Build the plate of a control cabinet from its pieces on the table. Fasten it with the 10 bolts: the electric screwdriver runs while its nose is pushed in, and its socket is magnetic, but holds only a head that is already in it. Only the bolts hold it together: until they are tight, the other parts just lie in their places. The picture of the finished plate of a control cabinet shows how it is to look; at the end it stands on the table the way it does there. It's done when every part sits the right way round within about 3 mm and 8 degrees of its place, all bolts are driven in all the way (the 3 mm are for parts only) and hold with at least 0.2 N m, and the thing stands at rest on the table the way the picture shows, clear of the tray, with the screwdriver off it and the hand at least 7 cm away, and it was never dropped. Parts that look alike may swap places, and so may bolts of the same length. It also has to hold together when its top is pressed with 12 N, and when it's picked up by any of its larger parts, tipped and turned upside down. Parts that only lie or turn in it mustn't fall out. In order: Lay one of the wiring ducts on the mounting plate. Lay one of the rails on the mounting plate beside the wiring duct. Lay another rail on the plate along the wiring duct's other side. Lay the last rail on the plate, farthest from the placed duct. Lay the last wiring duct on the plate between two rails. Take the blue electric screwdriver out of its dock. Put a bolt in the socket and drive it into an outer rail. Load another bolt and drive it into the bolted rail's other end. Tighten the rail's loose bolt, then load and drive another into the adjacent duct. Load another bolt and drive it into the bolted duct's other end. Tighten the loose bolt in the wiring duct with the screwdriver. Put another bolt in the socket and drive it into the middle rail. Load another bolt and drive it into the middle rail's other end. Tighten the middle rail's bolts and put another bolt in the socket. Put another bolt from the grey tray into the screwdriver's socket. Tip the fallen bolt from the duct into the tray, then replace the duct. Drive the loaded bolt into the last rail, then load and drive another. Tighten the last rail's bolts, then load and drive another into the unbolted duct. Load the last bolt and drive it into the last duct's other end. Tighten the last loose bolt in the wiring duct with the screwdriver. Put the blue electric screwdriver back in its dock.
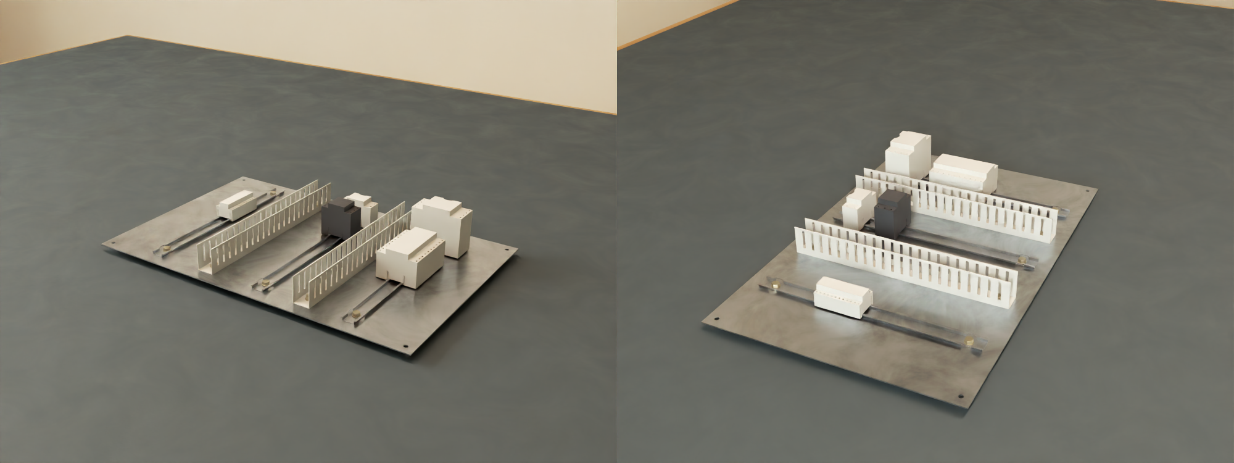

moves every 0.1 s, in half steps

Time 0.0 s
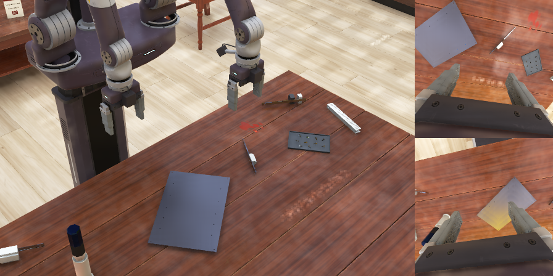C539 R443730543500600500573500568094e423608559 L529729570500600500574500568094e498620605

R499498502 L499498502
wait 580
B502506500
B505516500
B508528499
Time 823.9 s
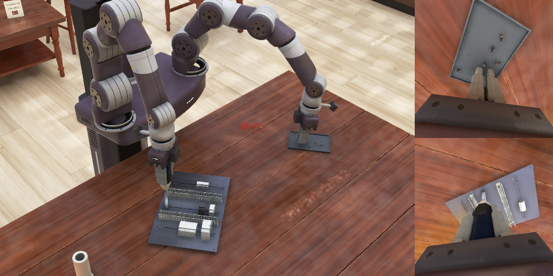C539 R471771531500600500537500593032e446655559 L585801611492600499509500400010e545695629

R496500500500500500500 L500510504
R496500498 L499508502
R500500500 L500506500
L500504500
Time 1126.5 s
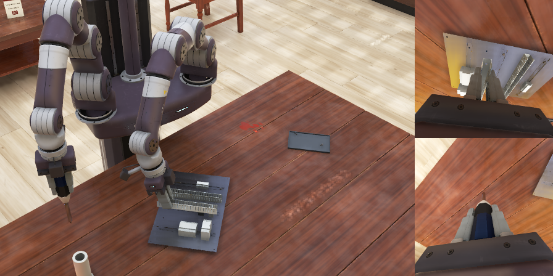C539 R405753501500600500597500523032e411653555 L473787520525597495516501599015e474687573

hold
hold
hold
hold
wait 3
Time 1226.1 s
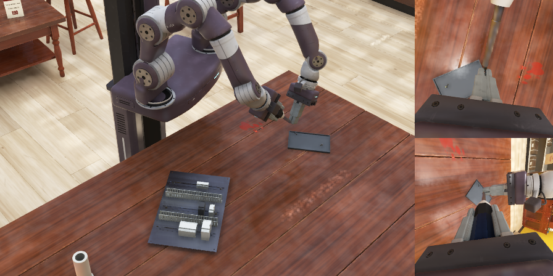C539 R558757594548571552548429552032e493661584 L575782614473591469426501567002e555675654

R501502507
R500500504
hold
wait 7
R497498501
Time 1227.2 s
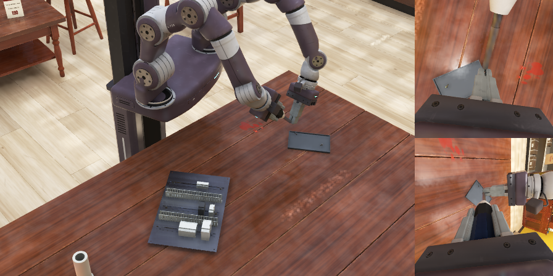C539 R559757594548571552548429552032e494661584 L575782613473591469426501567002e555675654

R496500503
R498500504
R502502505
R503502506
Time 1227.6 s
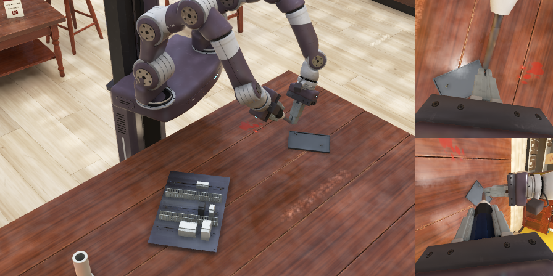C539 R559758595548571552548429552032e494662584 L576782614473591469426501567002e555675654

R503504506
R503506506501500498500
hold
R501504507
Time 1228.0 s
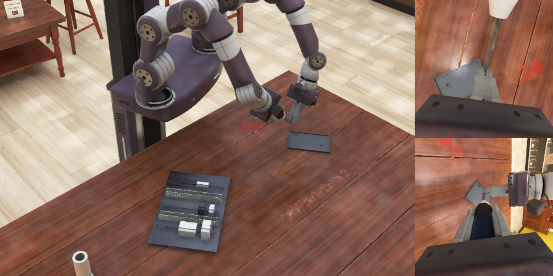C539 R559759595548571552548429552032e495662584 L576783614473591470426501567001e555675654

hold
R500498504
R497494501
R497494501
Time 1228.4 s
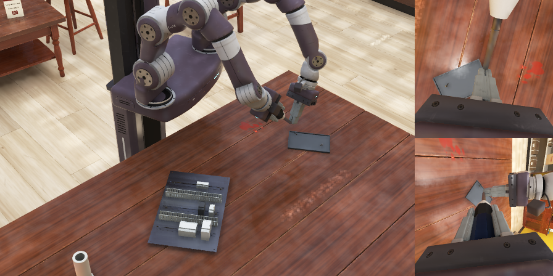C539 R559758595548571552548430552032e494662584 L576783614473591470426501567001e555675654

R497494501
R497494501
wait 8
R497496501
R497494501
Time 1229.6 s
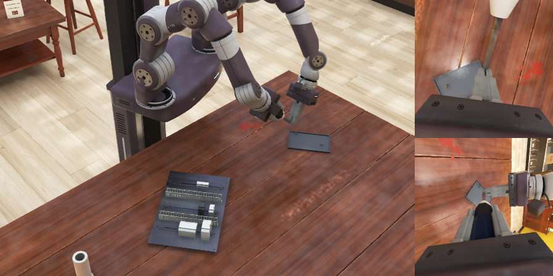C539 R559758595548571552548429552032e494662584 L575782613473591469426501567002e555675654

hold
R497494501
hold
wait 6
L499500502500500500514
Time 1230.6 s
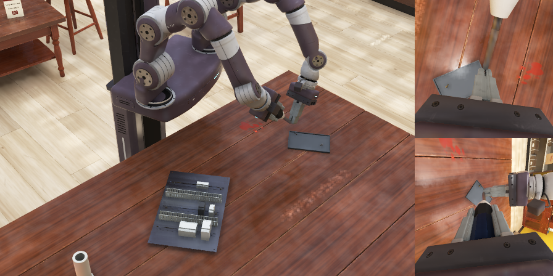C539 R559758595548571551548429552032e494662584 L575782613473591469426501568002e555675654

L499502502500500500511
hold
R496494498 L499500502
R493490496 L503502504
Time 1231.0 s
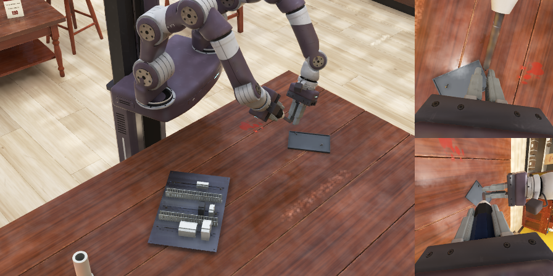C539 R558757594548570552548429552032e494661584 L576783614472591469426501568013e555676654

R487486486 L505506507499502497500
R479482472497498501500 L509510509497508496500
R467484452493498505500 L510510508497516494500
R456490435491496509500 L507508504496524491500
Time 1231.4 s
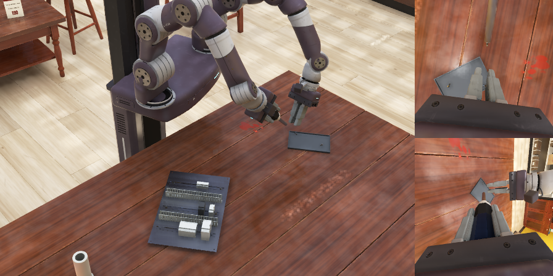C539 R553754587546573550549432555032e490659583 L578785615473591470432504573013e557677655

R449494422487496511500 L506506501494532490500
R444500415483496514500 L505504498492534489500
R441506413481496514500 L505502498492536486500
R439506412480496516500 L505502498492536486500
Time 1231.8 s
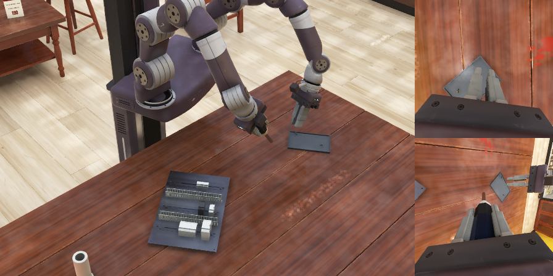C539 R541755569537582543552443563032e486658578 L579786614474592472454514588013e558679654

R440504410479498518500 L507502499493536487500
R441502408479500518500 L507504499492536489500
R441500408477500517500 L507502499492536489500
R439500407476500519500 L505502498493536487503
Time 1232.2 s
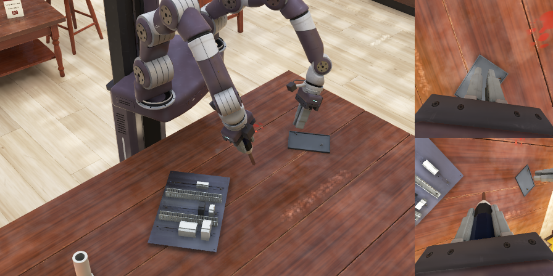C539 R529756549526592530558460571032e482657574 L581787614474593474480521596013e558680653

R440500406475502521500 L505502498493536487500
R440502406477504521500 L508502498492536489496
R441502404475504521500 L508502498494536490500
R440504406474504522500 L507502499494536490500
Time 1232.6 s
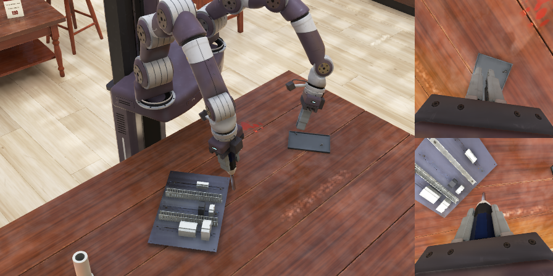C539 R516756529512598514564482574032e480658569 L583788613475594476508526596011e559682652

R444508415477504521500 L505502498492536489500
R451510427479504518500 L507502499492538489500
R464516449483504514500 L507502499494538490500
R480524471489502508500 L507502499494536490500
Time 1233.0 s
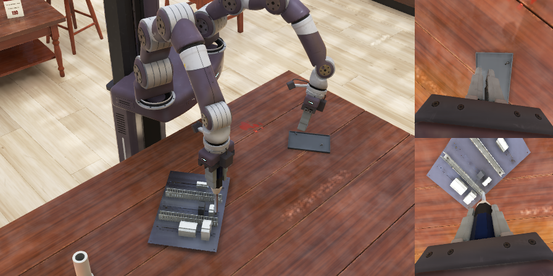C539 R507760515501600501568499574032e480660564 L584788612476595479536529589011e559683651

R491528488 L507502499494536490500
R496520498 L507504499494536490500
R498510504499500502500 L507502499492536489500
L507502499494538490500
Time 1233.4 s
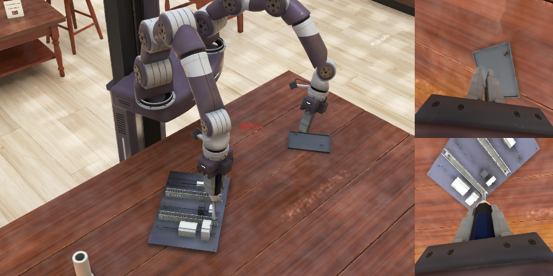C539 R507765514500600500567501574032e481663562 L586789612477595481561529574011e559685650

L509502500494538490500
L510502499494536490500
L509502500494536490500
L507502499496538491500
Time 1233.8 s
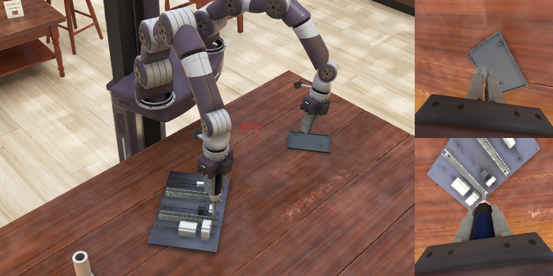C539 R507765514500600499567501574032e481663562 L588790611479596483578527556011e559686649

L507502499496538491500
L507502499495538493503
L507502499495536493500
L507504499494536490495
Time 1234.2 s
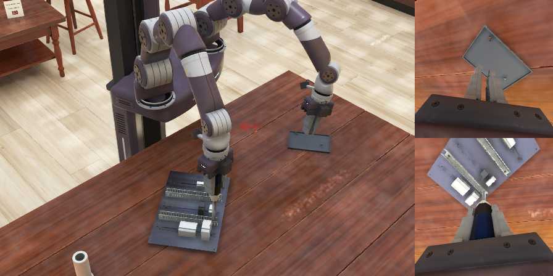C539 R507765514500600499567501574032e481663562 L590791610480597486593523528014e560688648

L507504499494538490500
L507502499495538493500
L509500500497538494500
L509502500498538492500
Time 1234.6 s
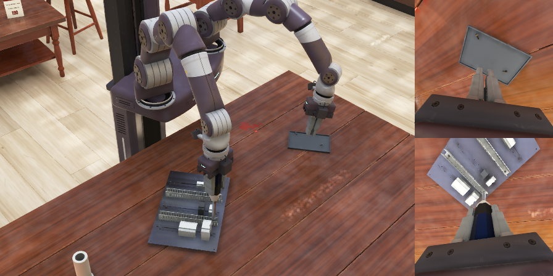C539 R507765514500600499567501574032e481663562 L592792610482598488598519503009e560689647

L510502499496536491500
L508502498495536493500
L508502498495538493500
L507502499498538492500
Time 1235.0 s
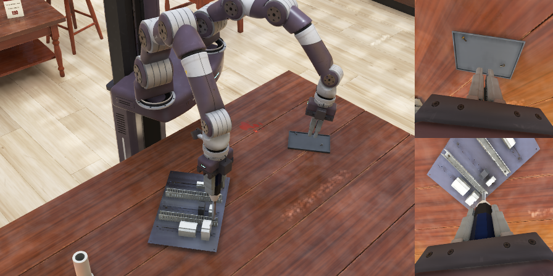C539 R507765514500600499567501574032e481663562 L594793609485598490595512472009e560691646

L507502499498538492500
L507502499497538494500
L507502499497538494500
L508502498497538494500
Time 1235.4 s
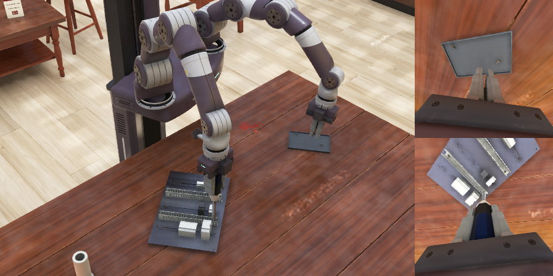C539 R507765514500600499567501574032e481663562 L596794608487599492584507446009e560692645

L508502498498538492500
L507502499498538492500
L509502500498538495500
L509502500498538495500
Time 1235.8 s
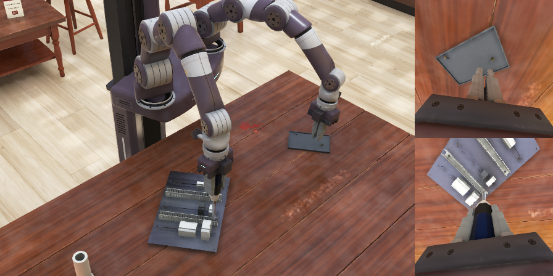C539 R507765514500600499567501574032e481663562 L598794607490599494566503425009e560694644

L507504499498536495500
L508506498498534495500
L505512498498528495500
L502520501499520497500
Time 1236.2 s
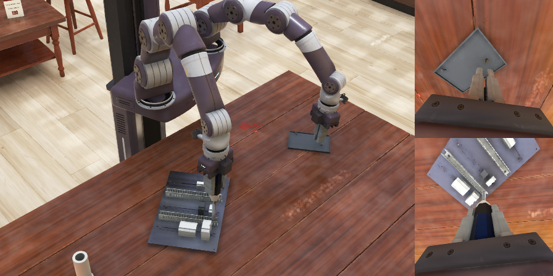C539 R507765514500600499567501574032e481663562 L599796607492600496548500413009e561696642

L501522503499512497500
L501518503
L499510502
L499502502
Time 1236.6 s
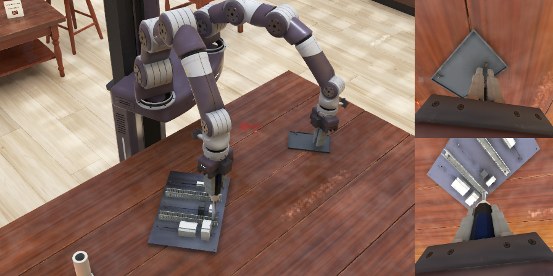C539 R507765514500600499567501574032e481663562 L599800607493600496544500410009e561699642

hold
hold
hold
hold
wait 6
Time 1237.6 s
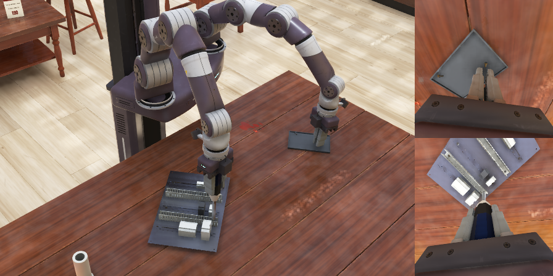C539 R507765514500600499567501574032e481663562 L599800607493600496544500410009e561699642

hold
hold
hold
hold
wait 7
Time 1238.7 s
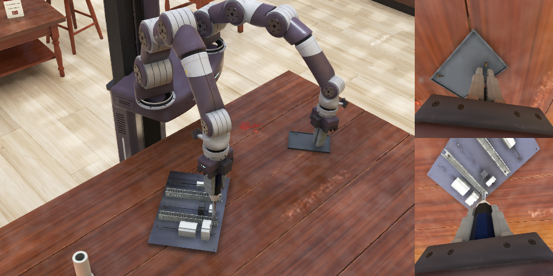C539 R507765514500600499567501574032e481663562 L599800607493600496544500410009e561699642

hold
hold
hold
hold
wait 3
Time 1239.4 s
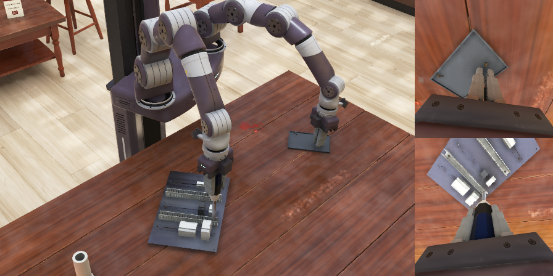C539 R507765514500600499567501574032e481663562 L599800607493600496544500410009e561699642

hold
hold
hold
hold
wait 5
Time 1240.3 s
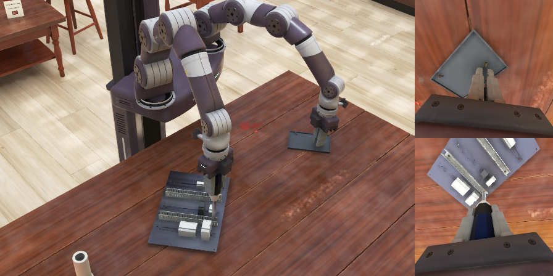C539 R507765514500600499567501574032e481663562 L599800607493600496544500410009e561699642

hold
hold
hold
hold
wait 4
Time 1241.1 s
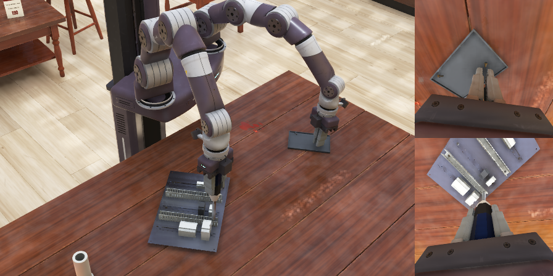C539 R507765514500600499567501574032e481663562 L599800607493600496544500410009e561699642

R499498502
R499500502
R500504504
R500506504
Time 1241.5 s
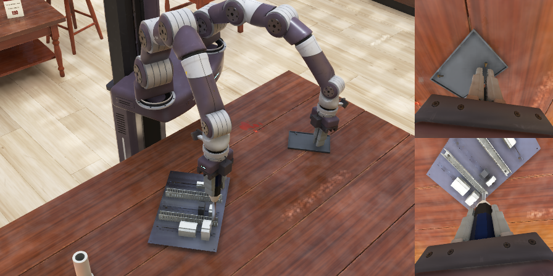C539 R507766514500600499568501574032e482663561 L599800607493600496544500410009e561699642

R498506504
R499504502
R501506503
R501506503
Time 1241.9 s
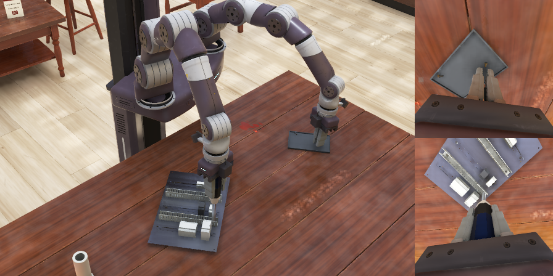C539 R507767514500600500568501574032e482664560 L599800607493600496544500410009e561699642

R500504504
R498502504
R498500504
R498500504
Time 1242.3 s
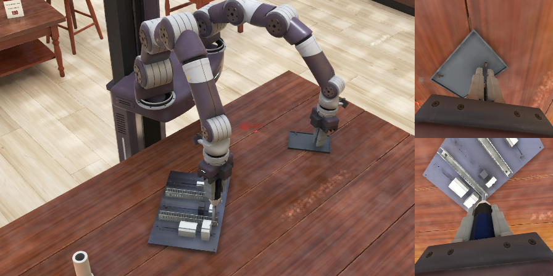C539 R507769514500600499567501574032e483665560 L599800607493600496544500410009e561699642

R498500504
R500502504
hold
R501498503
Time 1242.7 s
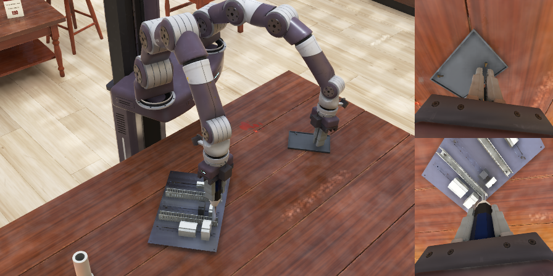C539 R507770514500600499567501574032e483665560 L599800607493600496544500410009e561699642

R499496502
hold
hold
hold
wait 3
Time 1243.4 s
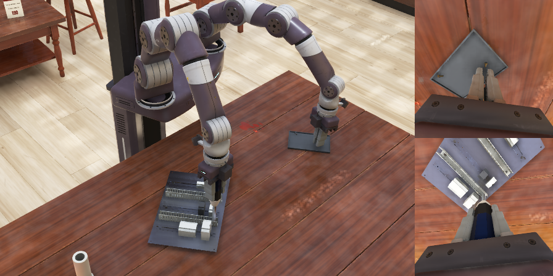C539 R507770514500600500567501574032e483665559 L599800607493600496544500410009e561699642

R500496504 L499500502500498500500
R500498509 L502506501500494500500
R498498508 L502510501500494500500
R495498502 L499510502
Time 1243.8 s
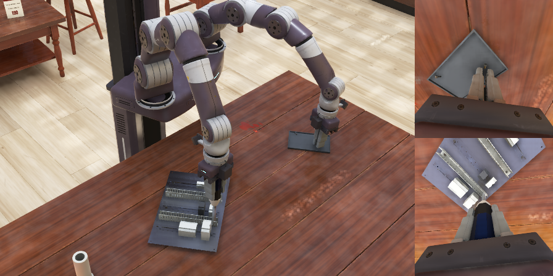C539 R507770515500600498567501574032e483665560 L600802606493600496547500412009e562700642

R496498500 L499508502
R501498503 L499506502
R503498506 L499504502
R498498508
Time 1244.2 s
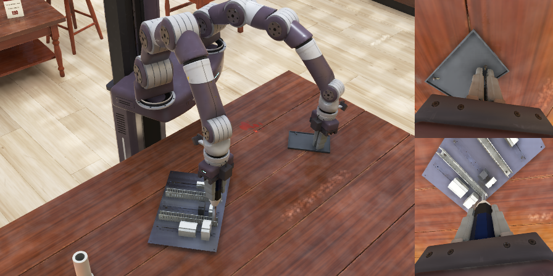C539 R507770515499600498567502574032e483665560 L600803606493600496547500412009e562702641

R495498504
R498498499
R502498501
R502498508
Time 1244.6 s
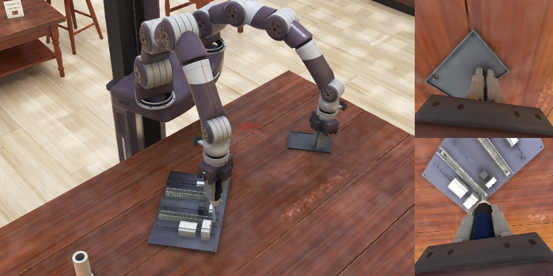C539 R507770514499600499568501574032e483665560 L600803606493600496547500412009e562702641

R500498512
hold
hold
R499500506
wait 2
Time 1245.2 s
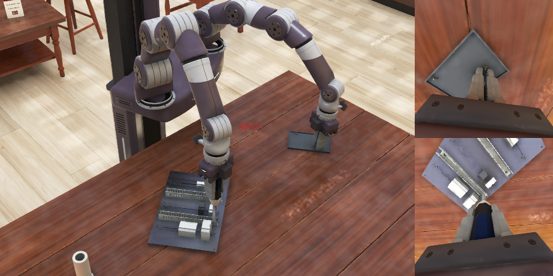C539 R507770515500600498567502574032e483665561 L599803606493600496547500412009e562702641

hold
R498500504 L501498503
R499500502 L500498504500500500503
R497500501 L500498504498500499503
R497502501 L501498503498500499495
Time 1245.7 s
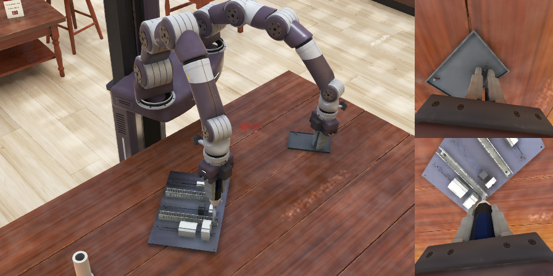C539 R507770515499600498568502574032e483665560 L600803607493600496547500412012e562701642

R498504504
R498506504 L503500504
R498506504 L504500505
R499504502
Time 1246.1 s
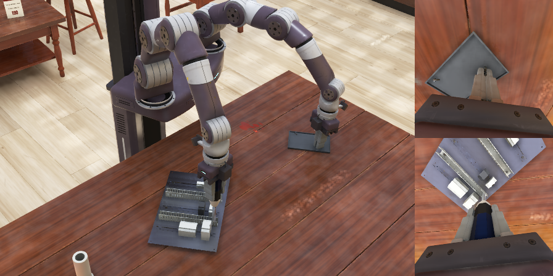C539 R507771515500600499567501574032e483665560 L600803607493600495547499412004e562702642

R501504503
hold
hold
L501500503500498500495
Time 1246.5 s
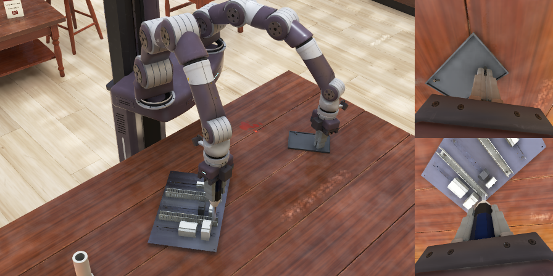C539 R507771515499600499567501574032e483666559 L600803607493600495547499412004e562702642

hold
L499498502500500500500
L499496502
L499492502
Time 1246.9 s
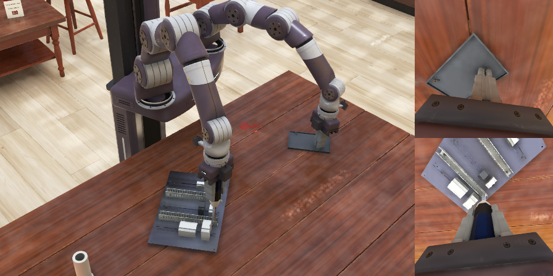C539 R507771515499600499567501574032e483666559 L600803607493600496547499412002e562702642

L499482502
L499472502
L499468502
L497468501
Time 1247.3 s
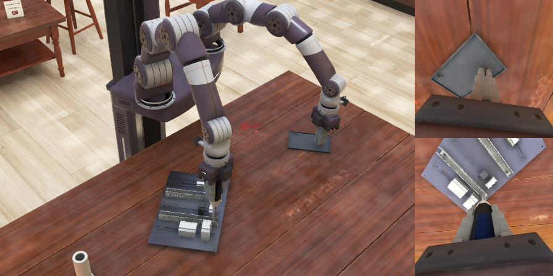C539 R507771515499600499567501574032e483666559 L601799607494600495547499412002e561698642

L497478501
R498500504
R500496504
R500494504
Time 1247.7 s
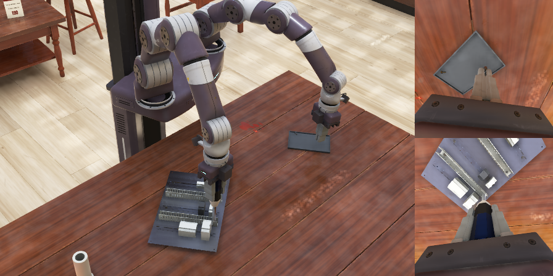C539 R507771515500600499567501574032e483666560 L600796607493600496547499412002e561696643

R501494503
hold
hold
hold
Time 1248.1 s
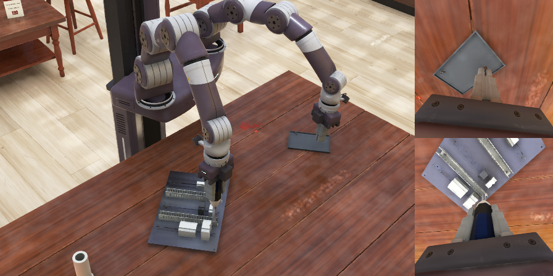C539 R507771514499600499567501574032e483665560 L600796607493600496547499412002e561696643

hold
hold
hold
hold
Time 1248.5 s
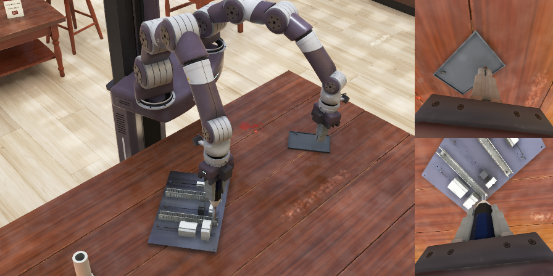C539 R507771514499600499567501574032e483665560 L600796607493600496547499412002e561696643

hold
hold
hold
hold
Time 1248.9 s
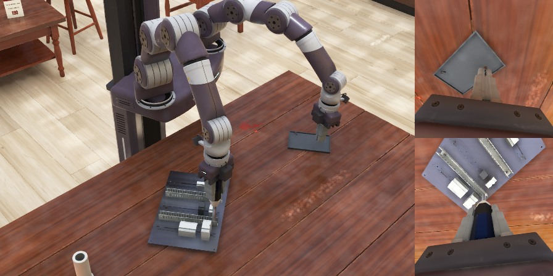C539 R507771514499600499567501574032e483665560 L600796607493600496547499412002e561696643

hold
hold
hold
hold
